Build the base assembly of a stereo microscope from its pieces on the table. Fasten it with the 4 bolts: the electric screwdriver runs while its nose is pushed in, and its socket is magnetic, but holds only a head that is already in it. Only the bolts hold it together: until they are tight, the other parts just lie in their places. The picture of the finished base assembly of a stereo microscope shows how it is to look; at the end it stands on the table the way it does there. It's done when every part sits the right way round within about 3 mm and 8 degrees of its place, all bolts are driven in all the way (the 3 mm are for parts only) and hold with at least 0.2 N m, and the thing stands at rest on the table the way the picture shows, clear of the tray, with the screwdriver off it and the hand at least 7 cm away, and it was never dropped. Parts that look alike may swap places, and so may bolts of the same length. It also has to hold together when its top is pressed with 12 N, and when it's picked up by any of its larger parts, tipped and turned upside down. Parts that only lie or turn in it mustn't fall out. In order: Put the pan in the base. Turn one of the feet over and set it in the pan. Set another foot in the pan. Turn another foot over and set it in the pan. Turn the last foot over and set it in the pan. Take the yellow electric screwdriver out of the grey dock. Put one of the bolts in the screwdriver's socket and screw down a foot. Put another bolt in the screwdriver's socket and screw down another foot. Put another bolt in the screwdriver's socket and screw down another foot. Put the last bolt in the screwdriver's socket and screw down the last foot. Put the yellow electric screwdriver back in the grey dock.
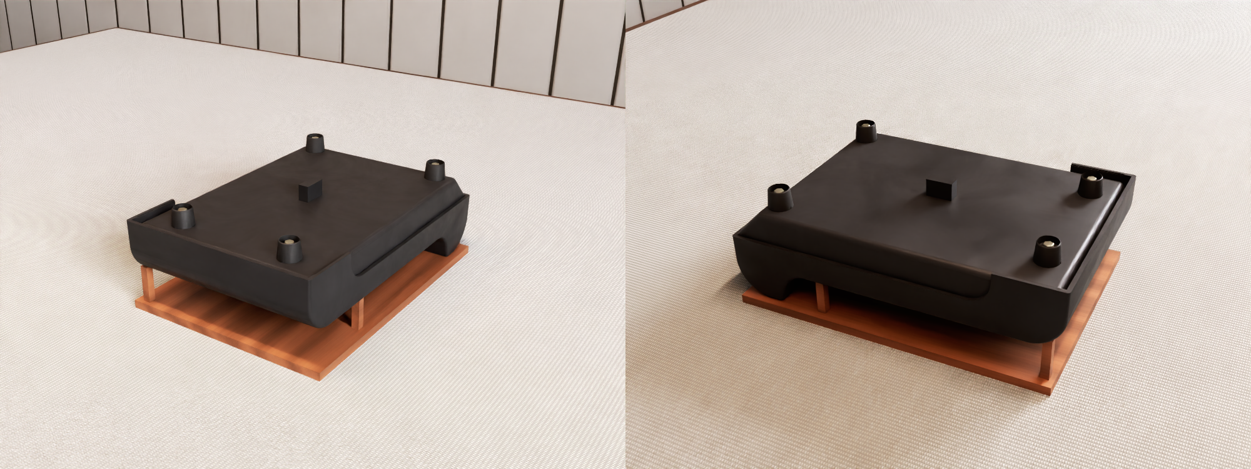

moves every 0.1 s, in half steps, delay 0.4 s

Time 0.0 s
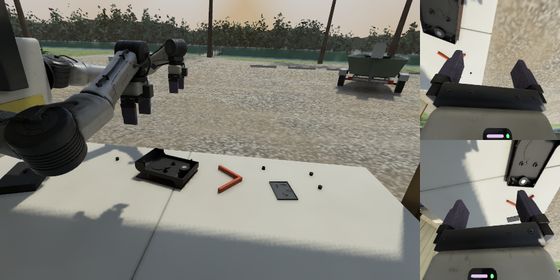C523 R445555415499600500513500599094e427543342 L462552510500600500513500599094e400540552

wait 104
R500502500 L500502500e496490502
hold
Re498490496 Le492482505
Le492480505
Le491478503
Le491478503
Le491474503
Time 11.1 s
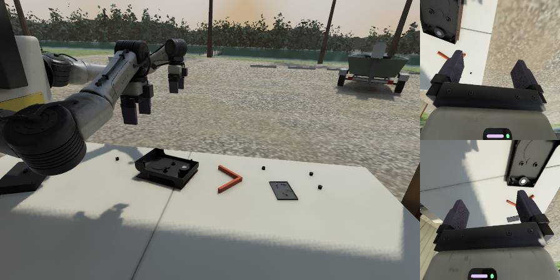C523 R445555415499600500513500599094e427542342 L462552510500600500513500599094e400539552

Le491474503
Le491472503
Le491468503
Le492468505
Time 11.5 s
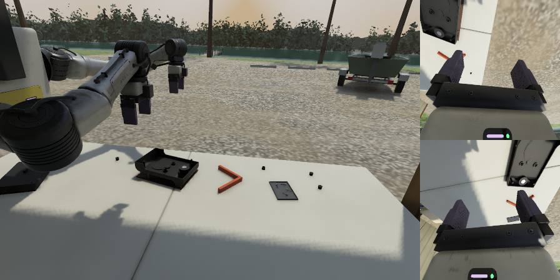C523 R445555415499600500513500599094e426539341 L462552510500600500513500599094e398534553

Re493486496 Le492466505
Re492482497 Le492466502
Re491478496 L500500500e492464502
Re491478496 Le493466500
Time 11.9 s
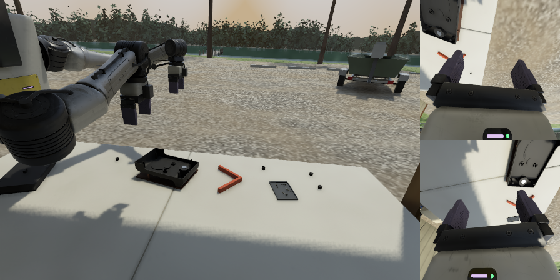C523 R445555415499600500513500599094e424535340 L462553510500600500513500599094e396528553

Re491478496 Le493466500
Re491478496 Le494466501
Re489478498 Le496466499
Re489478498 Le496468499
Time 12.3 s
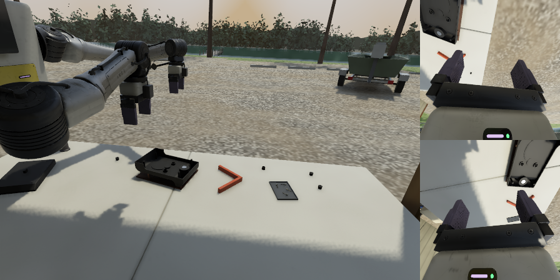C523 R445555415499600500513500599094e423532339 L462553510500600500513500599094e394520554

Re489478498 Le497470498
Re491480499 Le497472498
Re491480499 Le498474499
Re494482498 L500498500e498476499
